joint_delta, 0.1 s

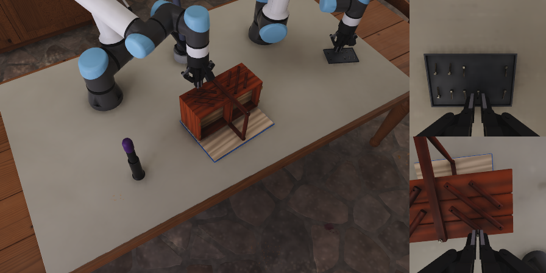R joints 28 -10 119 110 90 28, 352 -114 214, 0 0 -100, 0 -100 0, 4. L joints -62 2 142 144 90 93, 338 663 31, -1 0 -100, -42 -91 1, 10. Camera 1093 -509 1119, -48 27 -83, 49 87 0

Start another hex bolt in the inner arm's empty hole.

R500499503502501500496 L500502502505500500500
